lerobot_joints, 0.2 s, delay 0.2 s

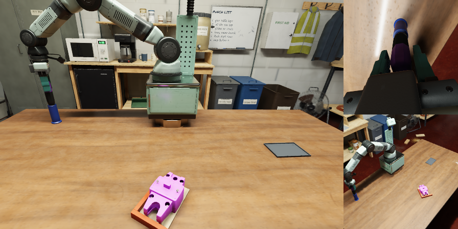R joints 81 52 -13 76 13 54 -32, 21 -621 951, 1 0 -100, -90 -43 -1, 44. Camera 877 -56 1187, -91 6 -41, 5 100 3
{"j1.pos": 80.6, "j2.pos": 52.1, "j3.pos": -13.2, "j4.pos": 75.5, "j5.pos": 13.0, "j6.pos": 53.9, "j7.pos": -32.2, "grip.pos": 47}

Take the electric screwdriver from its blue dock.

{"j1.pos": 80.9, "j2.pos": 55.1, "j3.pos": -12.6, "j4.pos": 75.8, "j5.pos": 13.5, "j6.pos": 50.5, "j7.pos": -32.7, "grip.pos": 47}
